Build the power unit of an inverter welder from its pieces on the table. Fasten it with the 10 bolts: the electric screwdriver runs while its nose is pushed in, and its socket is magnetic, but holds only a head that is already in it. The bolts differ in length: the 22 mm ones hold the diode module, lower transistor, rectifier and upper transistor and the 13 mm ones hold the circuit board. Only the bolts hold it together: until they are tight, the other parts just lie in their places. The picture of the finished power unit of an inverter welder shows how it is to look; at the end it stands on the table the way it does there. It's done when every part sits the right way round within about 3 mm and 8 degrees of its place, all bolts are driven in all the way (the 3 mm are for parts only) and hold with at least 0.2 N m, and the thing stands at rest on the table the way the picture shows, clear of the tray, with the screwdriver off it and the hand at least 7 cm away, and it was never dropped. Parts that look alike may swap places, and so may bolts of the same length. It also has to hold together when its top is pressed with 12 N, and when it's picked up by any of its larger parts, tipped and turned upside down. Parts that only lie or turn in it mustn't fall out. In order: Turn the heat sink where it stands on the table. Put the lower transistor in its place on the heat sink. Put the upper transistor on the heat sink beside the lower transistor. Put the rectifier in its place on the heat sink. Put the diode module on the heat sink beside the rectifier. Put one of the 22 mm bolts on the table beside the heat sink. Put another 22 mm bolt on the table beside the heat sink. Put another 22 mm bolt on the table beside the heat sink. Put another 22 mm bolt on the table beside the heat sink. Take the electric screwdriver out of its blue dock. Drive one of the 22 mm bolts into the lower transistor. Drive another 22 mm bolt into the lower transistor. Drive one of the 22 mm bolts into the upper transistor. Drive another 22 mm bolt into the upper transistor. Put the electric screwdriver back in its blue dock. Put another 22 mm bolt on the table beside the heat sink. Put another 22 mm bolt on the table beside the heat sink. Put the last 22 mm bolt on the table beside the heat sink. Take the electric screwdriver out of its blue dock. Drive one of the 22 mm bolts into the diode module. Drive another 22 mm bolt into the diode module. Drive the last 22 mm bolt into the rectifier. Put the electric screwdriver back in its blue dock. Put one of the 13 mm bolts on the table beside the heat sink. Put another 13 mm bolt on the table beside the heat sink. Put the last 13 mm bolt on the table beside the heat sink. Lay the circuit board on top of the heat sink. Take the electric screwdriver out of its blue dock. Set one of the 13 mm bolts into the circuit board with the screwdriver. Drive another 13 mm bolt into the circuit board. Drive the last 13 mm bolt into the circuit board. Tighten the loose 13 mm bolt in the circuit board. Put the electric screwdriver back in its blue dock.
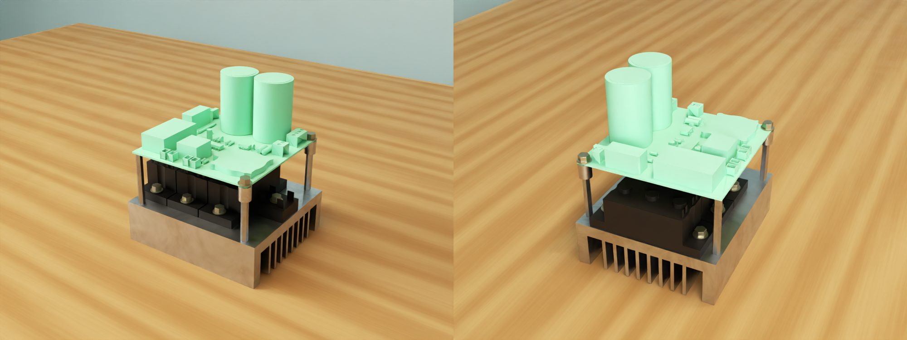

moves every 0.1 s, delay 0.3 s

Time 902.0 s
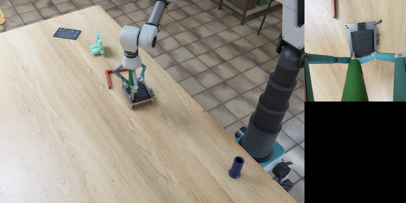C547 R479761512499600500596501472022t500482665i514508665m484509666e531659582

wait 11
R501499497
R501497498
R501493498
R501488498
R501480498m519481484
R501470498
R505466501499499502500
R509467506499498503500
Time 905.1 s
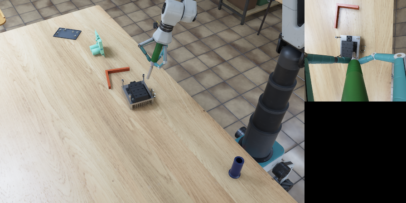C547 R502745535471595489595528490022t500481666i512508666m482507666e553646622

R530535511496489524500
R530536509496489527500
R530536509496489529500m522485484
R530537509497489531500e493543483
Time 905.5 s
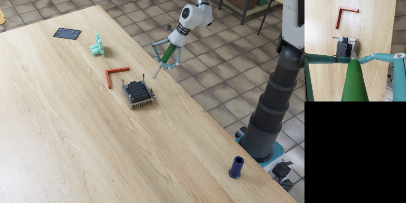C547 R511753542453586483588548498022t500481666i512508666m483507666e561645630

R529537508497490531500
R525536506497491529500
R521533504497493526500i484488487
R515528502498495520500
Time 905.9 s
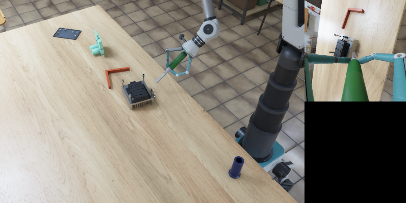C547 R519764545430567474568573506022t500482666i512508666m483507666e561655627

R511522501499497515500
R506515500500499509500
R503509499500500505500
hold
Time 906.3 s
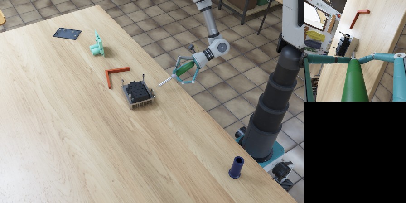C547 R525774546416542465542591508022t500482665i512508666m483507666e560674618

hold
Rm522486485
hold
hold
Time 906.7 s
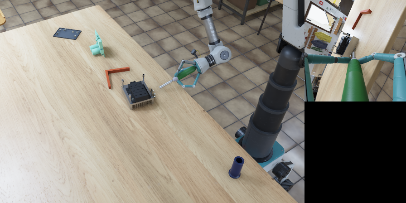C547 R526778546413534464533594508022t500482665i512508666m483507666e561682614

Ri484488487
hold
hold
hold
hold
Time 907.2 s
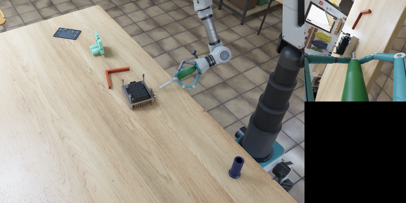C547 R526778546413534464533594508022t500482665i512508666m483508666e561682614

hold
Ri484487487
hold
Rm522486485
Rt500518489
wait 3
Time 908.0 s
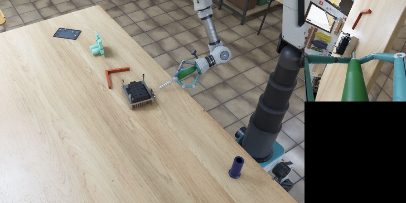C547 R526778546413534464533594508021t500482665i512508666m484508666e561682614

hold
hold
Ri484488487
hold
hold
hold
Ri485487487
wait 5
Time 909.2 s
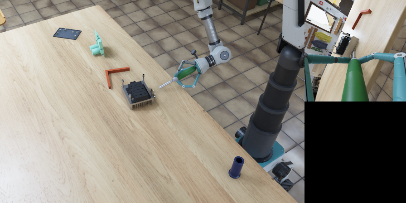C547 R526778546413534464533594508021t500482665i513507666m484508666e561682614

Rm522486484
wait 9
Ri484488488
hold
hold
hold
hold
hold
hold
Ri485488488
hold
hold
hold
hold
hold
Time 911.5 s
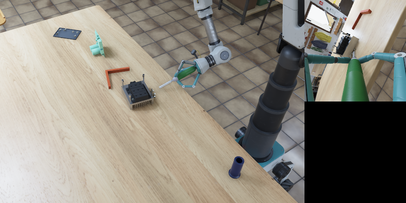C547 R526778546413534464533594508022t500482665i514507666m485508666e561682614

Ri485489488
hold
hold
hold
Rm522485484
hold
hold
hold
hold
hold
hold
Ri485489489
hold
hold
Rt500518489
hold
hold
hold
hold
Rm522485483
hold
hold
hold
hold
hold
Ri485490489
hold
hold
hold
hold
hold
Rm522484483
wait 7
Rm523484483
hold
hold
hold
Rm522484483
hold
hold
hold
hold
Ri486490490
hold
Rm523484483
hold
hold
Rm522484483
hold
hold
Ri486491490
hold
hold
hold
hold
hold
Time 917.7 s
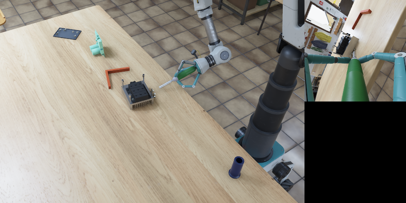C547 R526778546413534464533594508022t500482665i514508666m485509666e561682614

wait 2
Rm522483483
hold
R500500501500499500500
R496502502500498500500
R492504503499496501500
R487506504499495502500
R486506503499496502500
R487505501499497501500
R491503498
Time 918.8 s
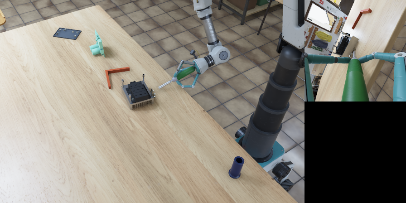C547 R524779546414533462533594508022t500482665i514508666m485509666e561681614

R494501497
hold
R499499499
hold
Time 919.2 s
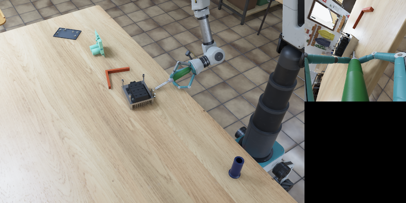C547 R520781547415531458530595508022t500482665i514508666m485509666e561682614

hold
Ri485492490
hold
Rm521483483
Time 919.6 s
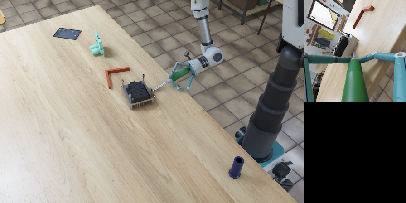C547 R519782546415531458531595508022t500482665i514508666m485509666e560682613

hold
hold
hold
hold
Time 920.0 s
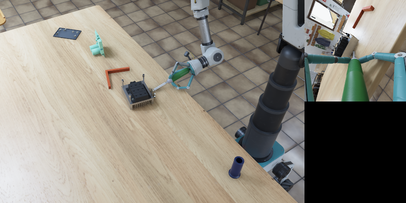C547 R519782546415531458531595508022t500482665i514508666m485508666e560682613

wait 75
R501498499
R501498498
R500497497
R500497497
R499497497
R498498498
R497498497
R497498497
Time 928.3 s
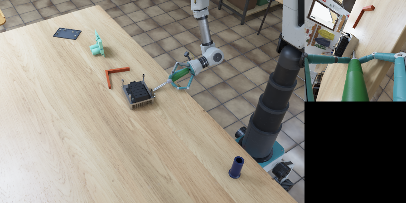C547 R518781546415531458531595508022t500482665i514508666m485508666e560682613

R497499497
hold
R499499499
R499499499t500518490m521482484
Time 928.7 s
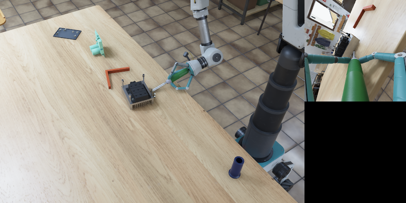C547 R517781545415531458531595508022t500482665i514508666m485508666e560682613

hold
hold
hold
hold
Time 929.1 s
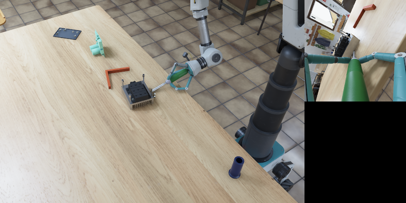C547 R516782545415531458531595508021t500482665i514508666m485508665e560682613

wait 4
Ri486491489
hold
hold
R499499498t500517490
R498499498
R497500497t500518490m521482483
R496500497e496500496
Rt500517490
Rt500517491i486492490m521483484
R497500497
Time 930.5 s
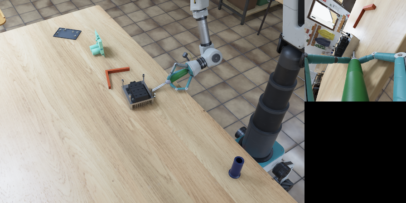C547 R516782544415531458530595508021t500482665i514508665m485508665e560682613

Rt500518490
R496499498
hold
hold
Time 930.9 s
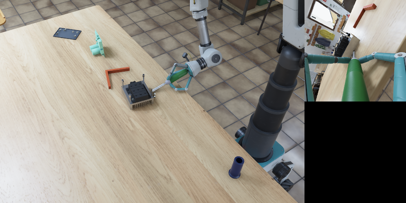C547 R516782544415531458530595508021t500482665i514508665m485508665e559682612

R496498498
hold
hold
Rm520483484
hold
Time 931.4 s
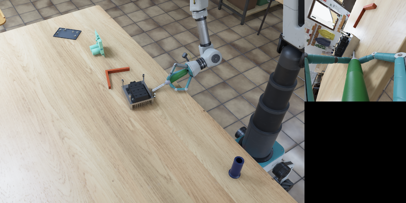C547 R516782544415531458530595508021t500482665i513508665m484508665e559682612

Rm521483484
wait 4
R497500499
hold
hold
hold
R496500498
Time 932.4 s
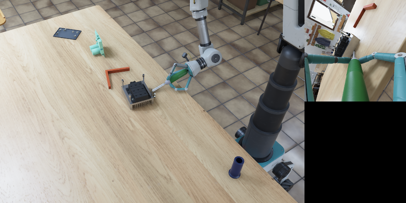C547 R516782544415531458531595508021t500482665i513508665m484508665e559682612

hold
R496499498
hold
hold
R496498498
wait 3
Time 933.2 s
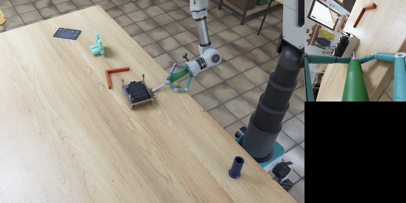C547 R516782544415531458530595508021t500482665i513508665m484508665e559682612

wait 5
Rm520483485
R498497500
R501496501
R505494503t500518489m521483484
R510492504501501500500t500519489i487491490m520483485
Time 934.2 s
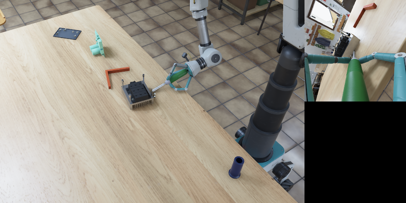C547 R516782544415531458531595508021t500482665i513508665m484508665e559682612

R518491506501502499500t500518489
R525490506502504498500t500518490m521483484
R526491505502505498500
R521492503502505498500
